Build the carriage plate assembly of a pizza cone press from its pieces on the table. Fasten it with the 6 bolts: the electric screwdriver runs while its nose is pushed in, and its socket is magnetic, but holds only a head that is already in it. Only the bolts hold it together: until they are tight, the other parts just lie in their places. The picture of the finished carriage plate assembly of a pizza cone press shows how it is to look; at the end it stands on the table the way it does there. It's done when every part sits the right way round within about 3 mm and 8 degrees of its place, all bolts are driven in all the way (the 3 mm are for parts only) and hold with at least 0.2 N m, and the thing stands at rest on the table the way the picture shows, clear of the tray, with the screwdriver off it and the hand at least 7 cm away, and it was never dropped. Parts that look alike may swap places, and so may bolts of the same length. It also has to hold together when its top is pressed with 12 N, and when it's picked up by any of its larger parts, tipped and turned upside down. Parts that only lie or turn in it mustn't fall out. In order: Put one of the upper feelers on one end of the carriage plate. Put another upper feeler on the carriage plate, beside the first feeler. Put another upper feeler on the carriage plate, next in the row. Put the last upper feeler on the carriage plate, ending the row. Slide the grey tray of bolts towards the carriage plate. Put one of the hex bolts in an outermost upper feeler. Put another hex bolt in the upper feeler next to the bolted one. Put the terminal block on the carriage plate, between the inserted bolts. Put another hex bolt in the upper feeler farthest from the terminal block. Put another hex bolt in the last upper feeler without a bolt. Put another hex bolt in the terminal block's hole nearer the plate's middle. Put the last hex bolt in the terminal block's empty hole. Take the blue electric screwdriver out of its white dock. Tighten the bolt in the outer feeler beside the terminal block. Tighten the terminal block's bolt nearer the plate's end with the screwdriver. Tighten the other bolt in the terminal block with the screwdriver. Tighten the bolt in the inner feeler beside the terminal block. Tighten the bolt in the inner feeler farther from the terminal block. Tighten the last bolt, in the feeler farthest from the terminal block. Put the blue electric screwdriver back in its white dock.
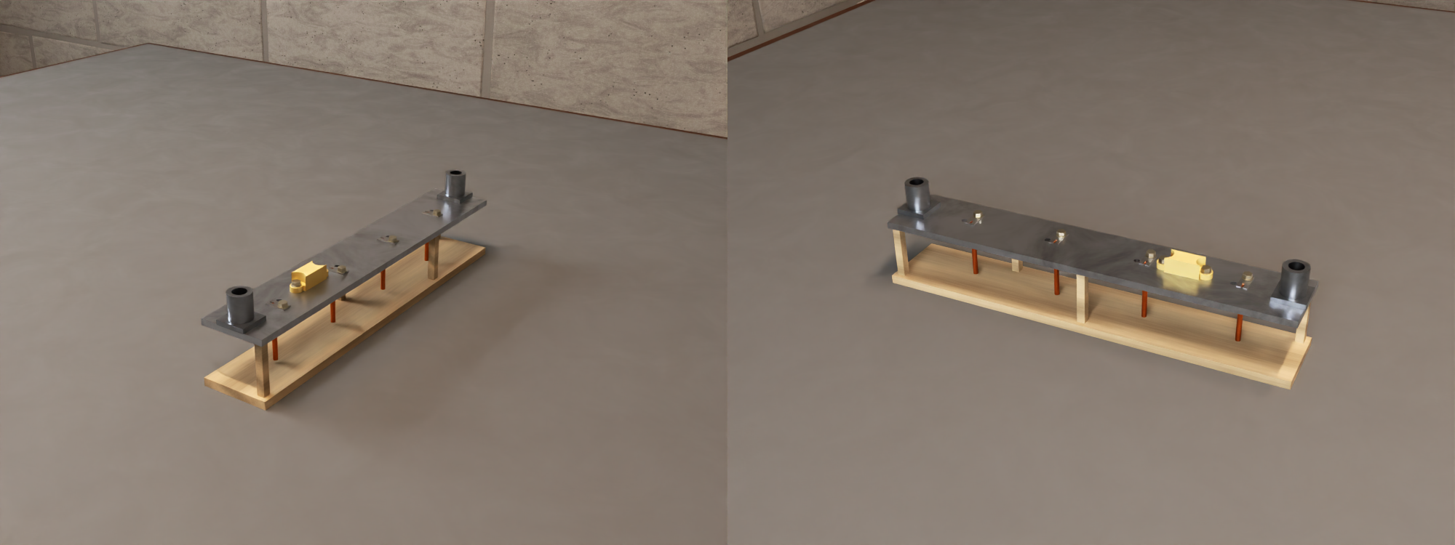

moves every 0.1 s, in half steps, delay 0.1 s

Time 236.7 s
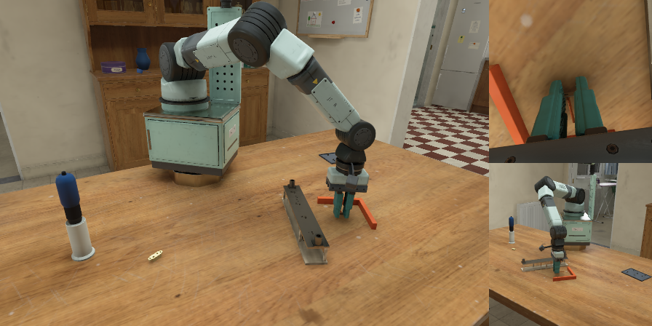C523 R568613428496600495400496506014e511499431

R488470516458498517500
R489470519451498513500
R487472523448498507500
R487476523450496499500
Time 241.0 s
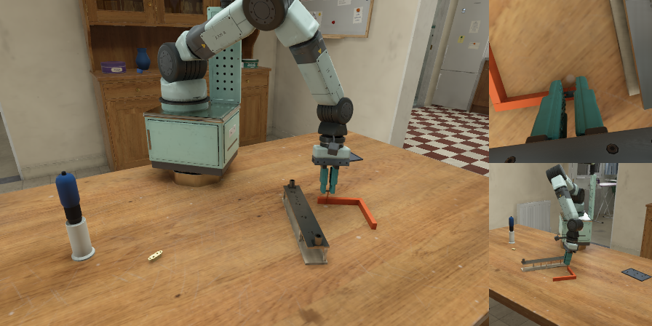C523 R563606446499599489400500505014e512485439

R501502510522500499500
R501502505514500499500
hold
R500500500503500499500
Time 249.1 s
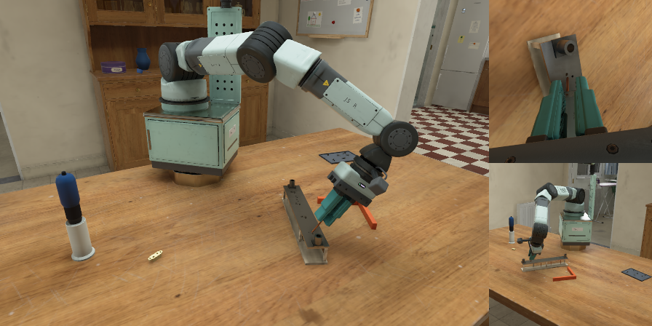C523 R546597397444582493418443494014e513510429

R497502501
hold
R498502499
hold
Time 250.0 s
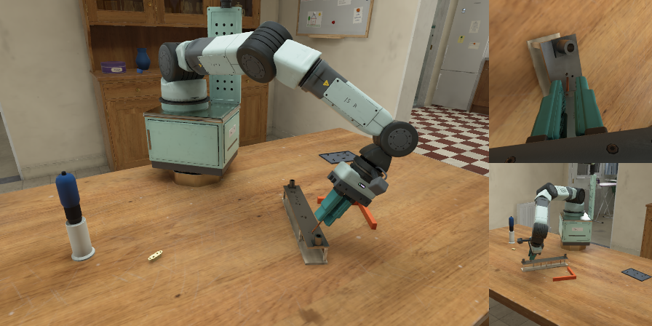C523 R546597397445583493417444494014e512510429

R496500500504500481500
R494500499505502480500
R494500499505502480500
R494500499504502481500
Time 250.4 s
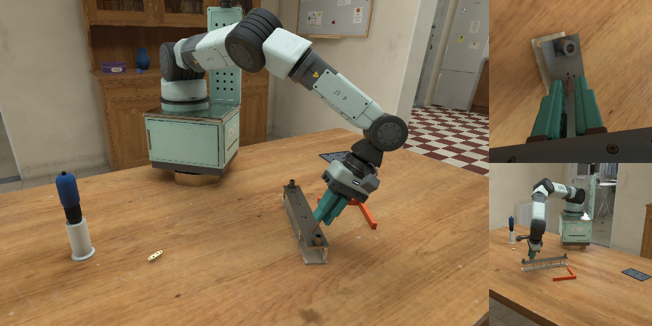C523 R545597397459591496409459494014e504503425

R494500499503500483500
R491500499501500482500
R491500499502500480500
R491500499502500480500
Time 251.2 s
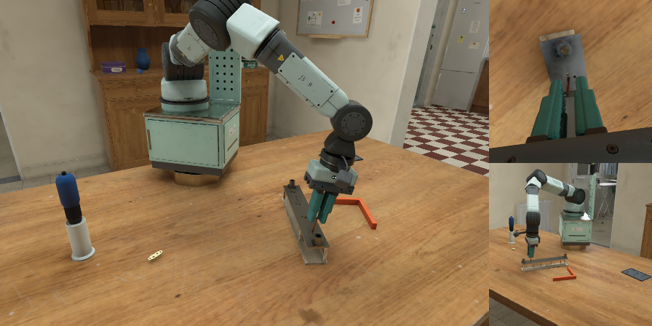C523 R542597397485599498401485493014e487492419

R492500498501500482500
R492500498501500482500
R494502499502500485500
R496506500e480506491
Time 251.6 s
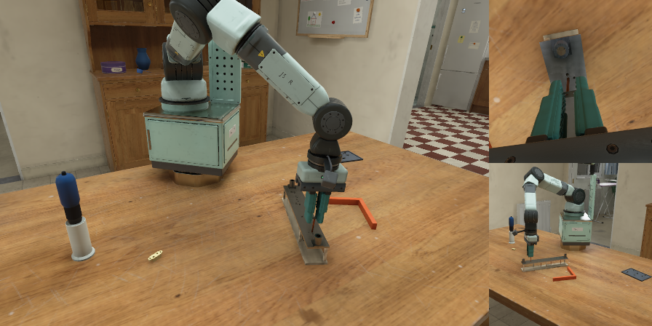C523 R541597397498600499400498493014e479490417

R498510499
R498512499
R498512499
R498510499
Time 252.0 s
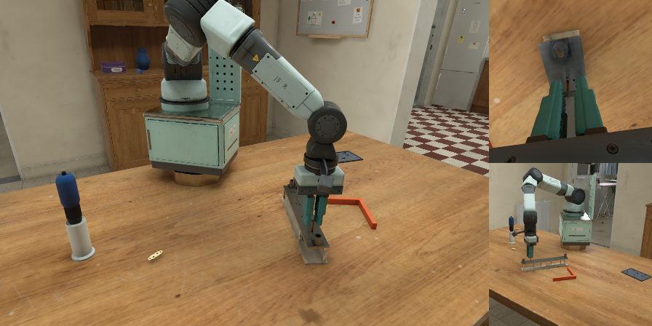C523 R541599396499600499400499493014e479492416

R500510500
R500512500
R500512500
R500510500
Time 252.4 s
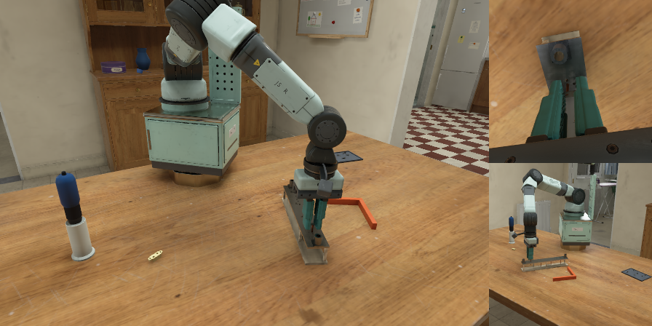C523 R541601396498600499400498493014e479493416

R500510500
R500510500
R500510500
R500510500
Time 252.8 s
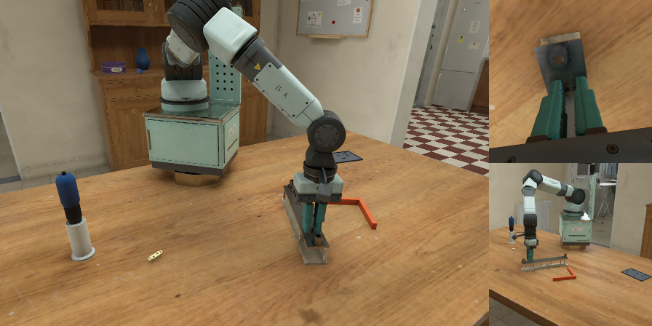C523 R541603396498600499400498493014e480495415

R500510500
R500508500
R500506500
R500504500
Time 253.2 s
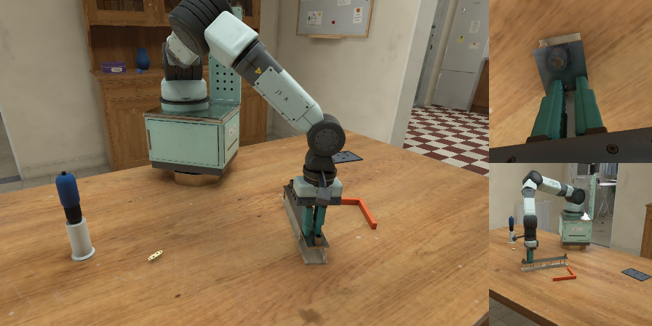C523 R541605396498600499400498493014e480496415

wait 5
R500502500500500500514
R500502500500500500507
hold
hold
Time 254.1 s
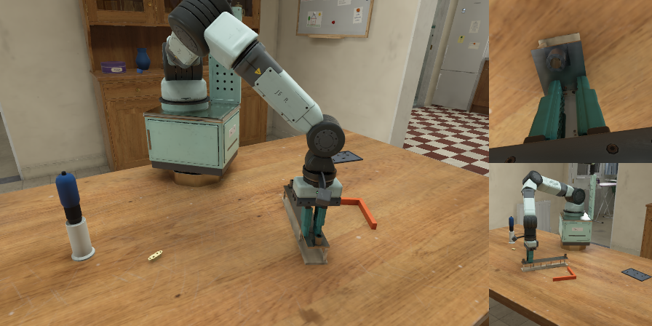C523 R541605396499600499400498493021e480496415

hold
hold
hold
hold
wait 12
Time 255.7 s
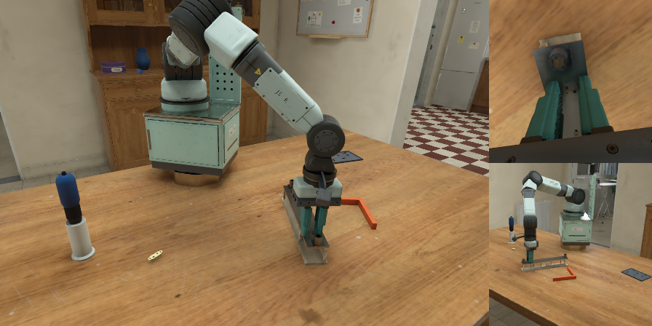C523 R541605396499600499400499493021e480496415

hold
hold
hold
hold
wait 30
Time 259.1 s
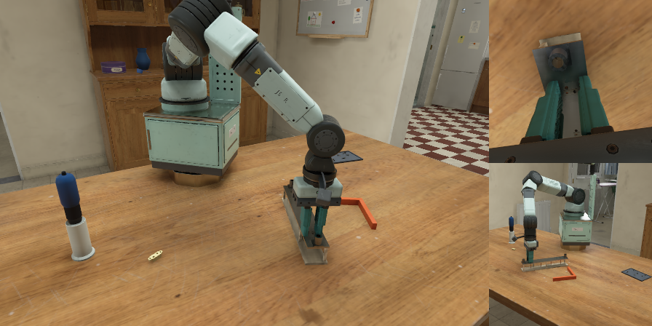C523 R541605396499600499400499493021e480496415

hold
hold
hold
hold
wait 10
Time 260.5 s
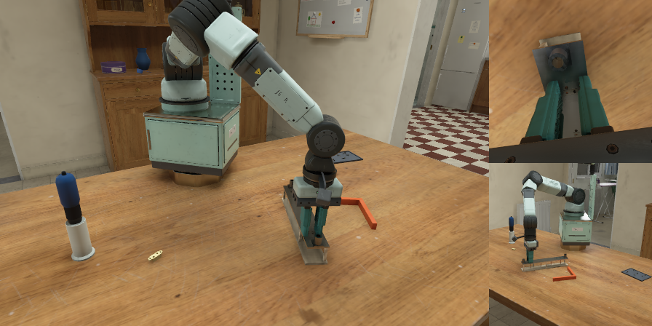C523 R541605396499600499400499493021e480496415

hold
hold
hold
hold
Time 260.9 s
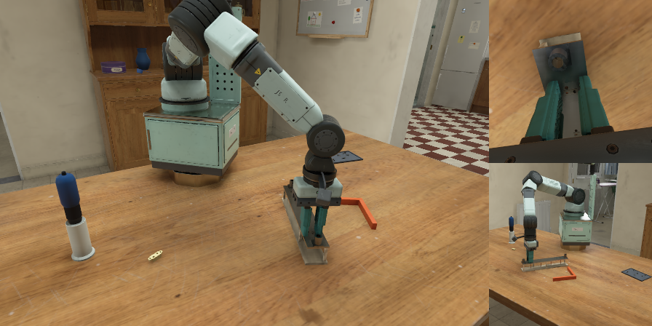C523 R541605396499600499400499493021e480496415

hold
hold
hold
hold
hold
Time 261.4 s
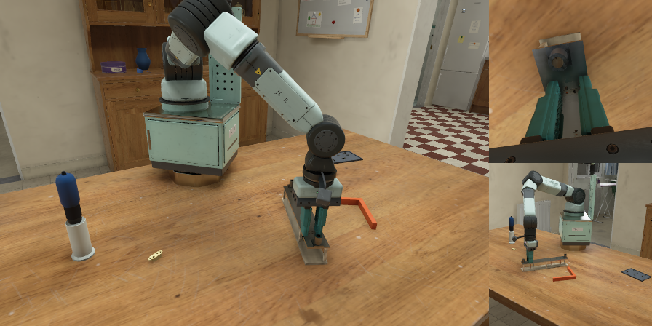C523 R541605396499600499400499493021e480496415

hold
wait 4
R500496500
R500486500500500500509
R506476510500502500500
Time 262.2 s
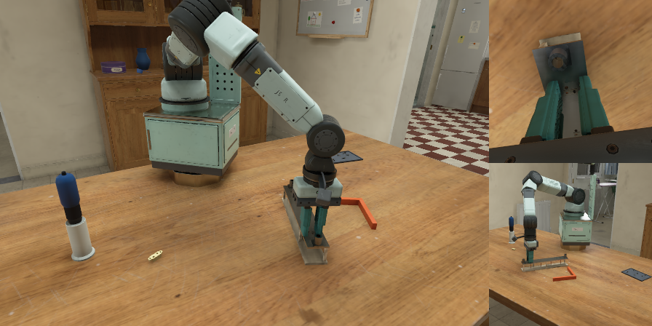C523 R541605396499600499400498493021e480495415

R516472525500508500500
R530476545500514500500
R540480560500518500500
R548484573500522500500
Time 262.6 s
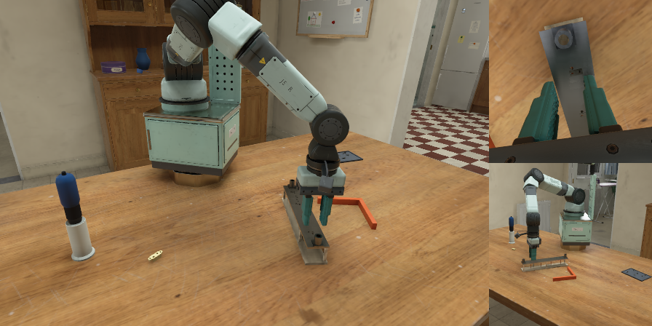C523 R545600403499600499400499500030e485490419

R550486582500526500500
R552488590501528498500
R552490590501528498500
R551494592500528500500
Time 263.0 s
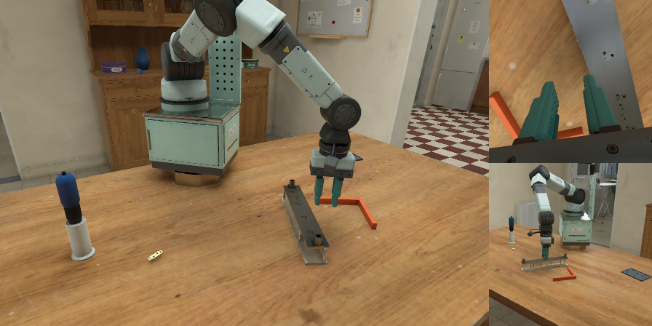C523 R556597421499600500402499519030e496485426

R550496591500528500500e553494540
R550498593500528500500
R547500591500526500500
R548502594501526498500
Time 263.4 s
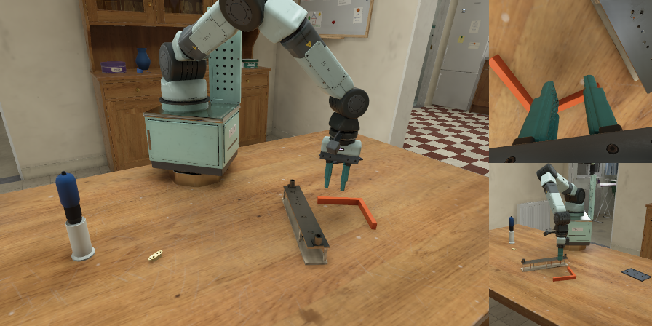C523 R567596440499600500408499539030e508483436

R544502592501528498500
R542502596500528500500
R542504596500526500500
R542504596501526498500
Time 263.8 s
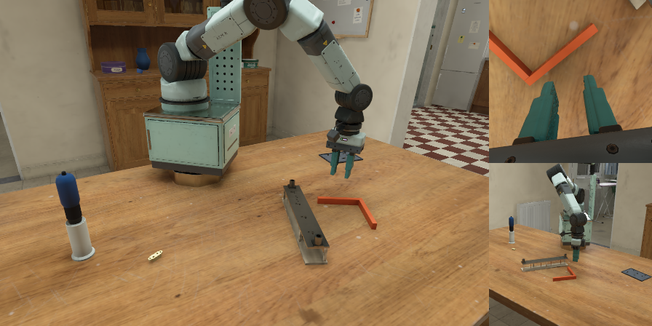C523 R576597460499600500418499557030e519483448

R539504594501526498500
R539504596500528500500
R538506598500528500500
R537506600500526500500
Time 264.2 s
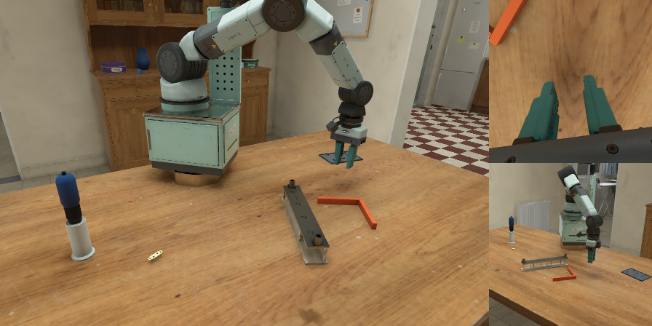C523 R585598481499600500431500572030e529485462

R535508596500526500500
R535510601501528498500
R530514596501526498500
R530514596501524498500e528530564
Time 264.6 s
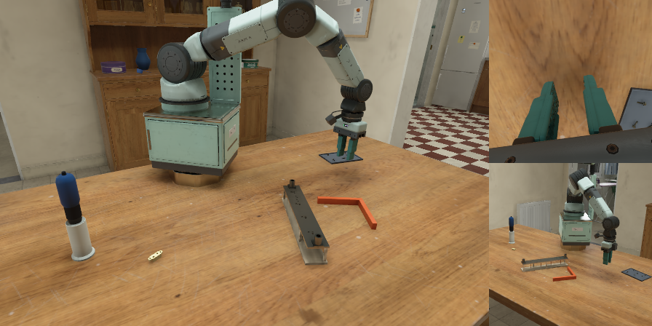C523 R592600501500600500447500584030e536489477

R528516592500524500500
R524518578500522500500
R521522572500520500500
R516522553501516498500
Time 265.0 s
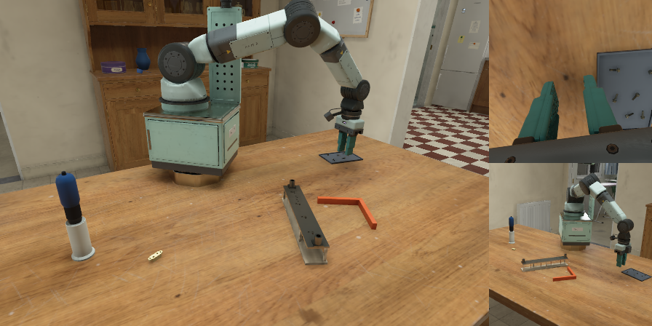C523 R598603520499600500462500592030e541496490

R511526541501510498500
R507526525500506500500
R502520513
R501514503
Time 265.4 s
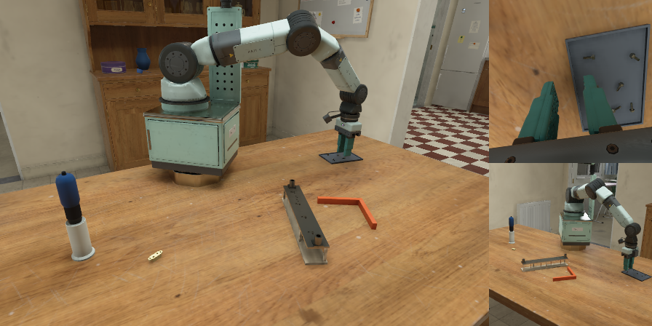C523 R600609527499600500468500595030e543502495

hold
hold
hold
hold
hold
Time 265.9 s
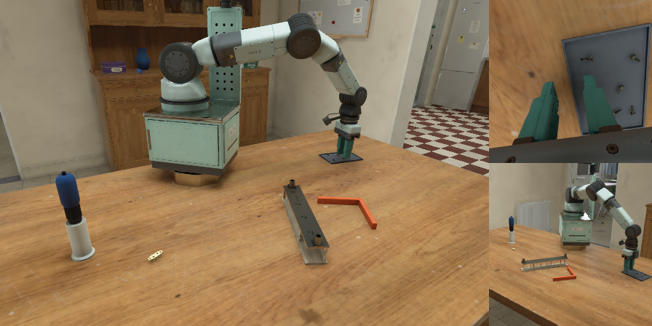C523 R600610527500600500468500595030e543502495

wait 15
R500502500498500499482
R500504500
R500508500500500500500
R500510500
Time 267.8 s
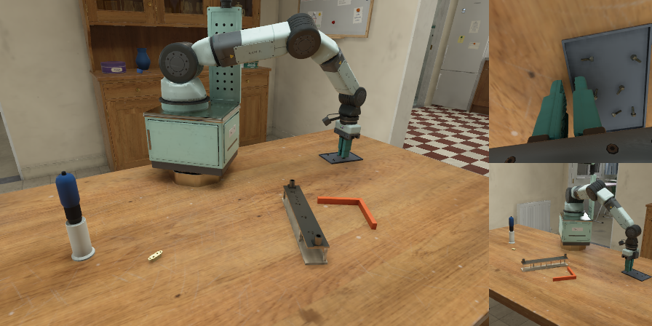C523 R600611527500600500468500595012e543503496

R500512500
R502510501
R502510501
R502510501
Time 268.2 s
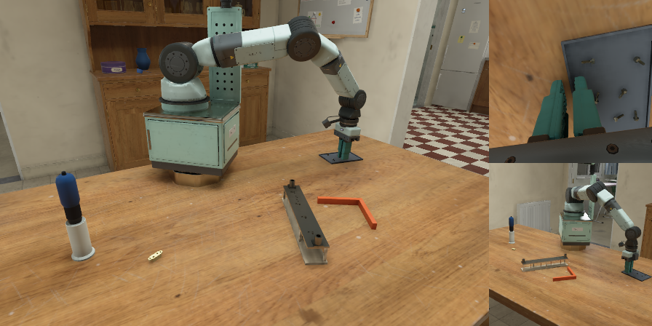C523 R600613528500600500468500595012e544505496

R500510500
R500510500
R500510500
R500510500
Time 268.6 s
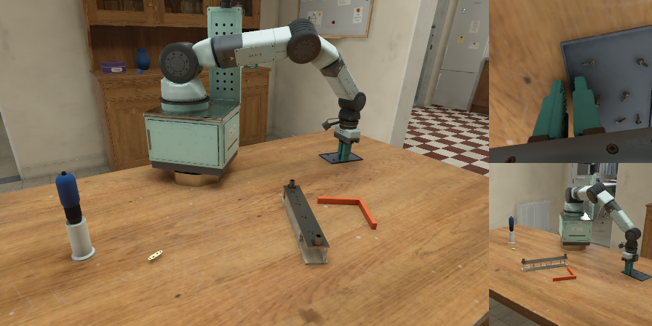C523 R600615528500600500468500595012e544506496

R500508500
R500506500
R500506500
R500506500
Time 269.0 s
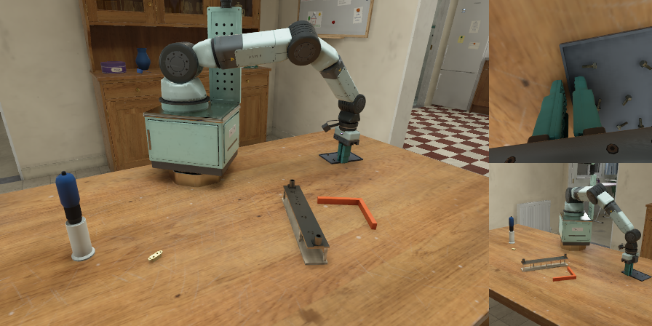C523 R600617528500600500468500595012e544507497

R500504500
R500500500
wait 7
R500498500500500500488
hold
hold
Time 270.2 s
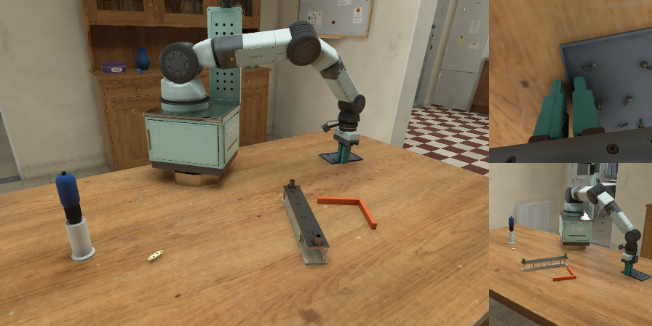C523 R600617528500600500468500595003e544507497

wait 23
R499500495
R498500487
R494500474
R491500463
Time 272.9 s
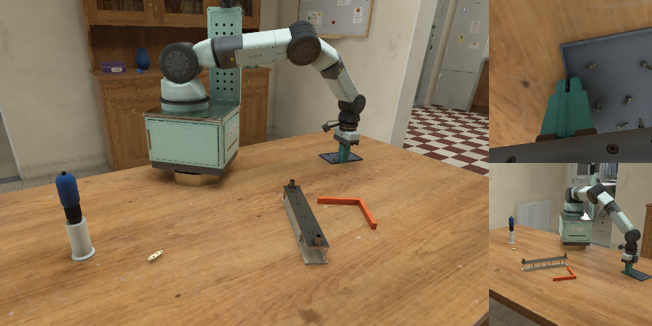C523 R600617527500600501468499595003e544507495

R490500453
R490500448
R491500444
R490500446
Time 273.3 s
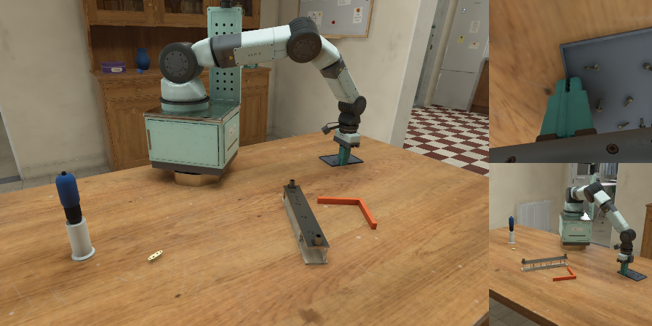C523 R598616519500600501468499595003e543504489

R489500443
R489502443
R491502444
R488502440
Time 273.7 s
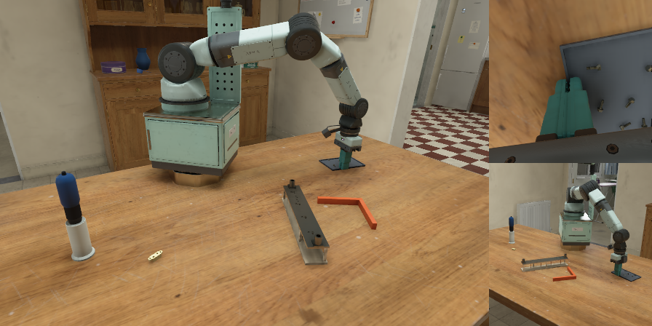C523 R596616510500600502468498595003e542502482

R490502441
R488500440
R489500443
R490500446
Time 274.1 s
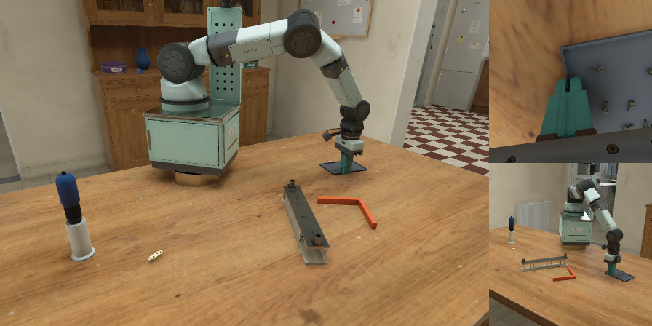C523 R594617500500600501468499595002e540500477

R489500443
R487500442
R489500443
R490498446
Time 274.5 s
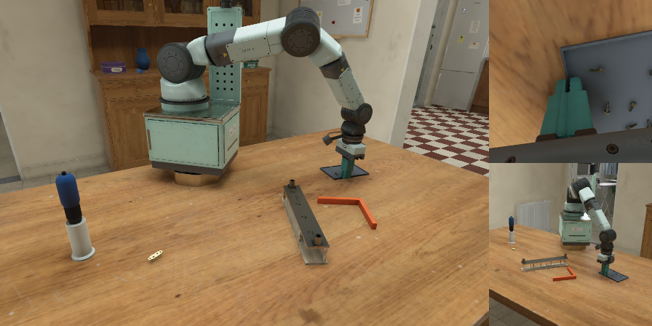C523 R592617491501600501468499595003e538499471

R490500446
R490494446
R491494456
R493496464
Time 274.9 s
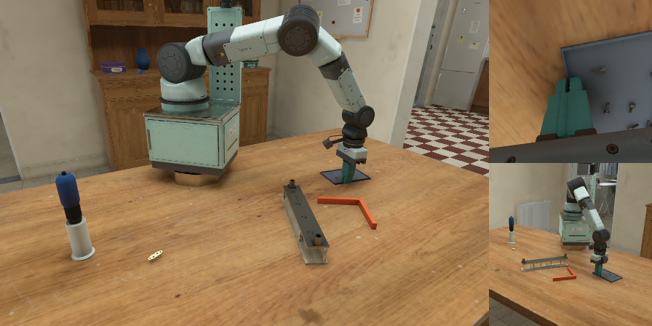C523 R590616481500600500468500595003e536498465

R495498476
R498496483
R498496487
hold
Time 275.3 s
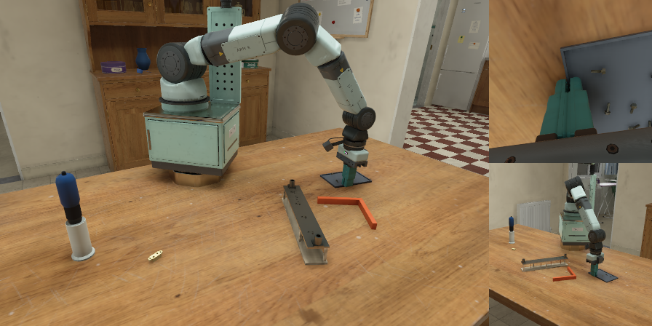C523 R589616477500600500468500595003e535498463

hold
hold
hold
R501502498500500500514
R501502498500500500508
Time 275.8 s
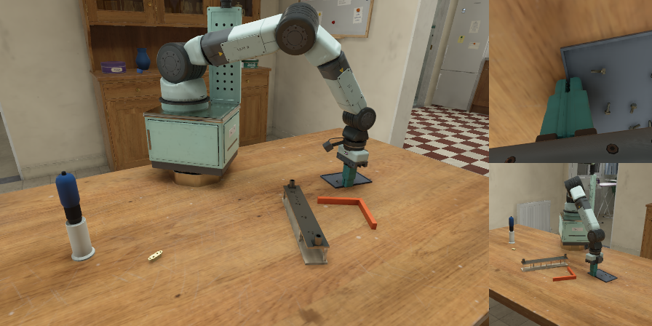C523 R589616477500600500468500595003e535498463

hold
hold
hold
hold
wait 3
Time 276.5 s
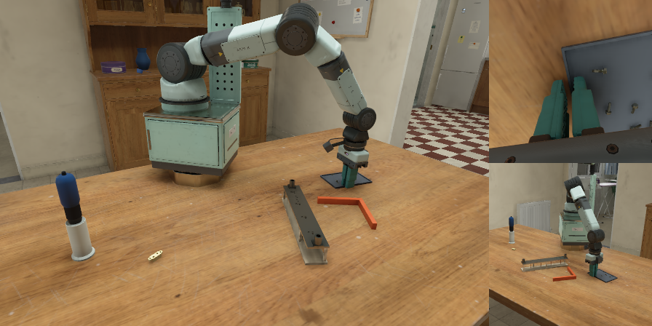C523 R589616477500600500468500595011e535498463

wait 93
R500496500
R500492500
R499484502500506500500
R498480503500512500500
R497480505500524500500
